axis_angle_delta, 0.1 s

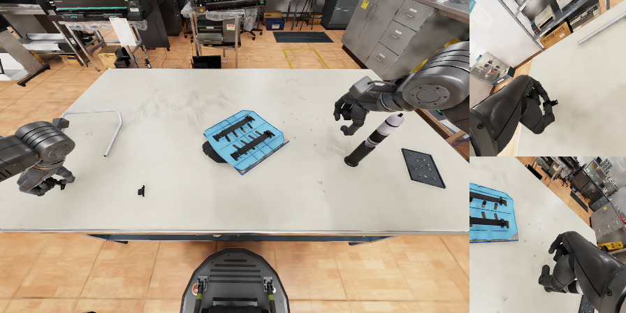R 499 -298 933, 0 0 -100, 100 0 0, 16, tips 17 26 106, 17 69 108, 6 43 74, -10 40 66, -21 39 60. L 371 557 791, -2 7 -100, 31 -95 -7, 0, tips 17 -35 106, 19 -54 108, 7 -44 66, -10 -41 59, -22 -41 53. Base. Camera 156 2 1251, 59 1 -81, 1 -100 0

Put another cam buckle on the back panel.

right position: 0.0 0.0 0.0; gripper: 1.6; thumb: 0.0 0.0 0.0; middle: 0.0 0.0 0.0; ring: 0.0 0.0 -0.1; little: 0.0 0.0 0.0
left position: 3.5 -2.9 1.6; rotation: 0.00 0.00 -1.00 10.9; thumb: 0.0 -0.3 -0.1; index: 0.1 0.2 -0.2; middle: 0.0 0.0 0.0; ring: 0.0 0.0 0.0; little: 0.0 0.0 0.0
base: 0.0 0.0 0.0
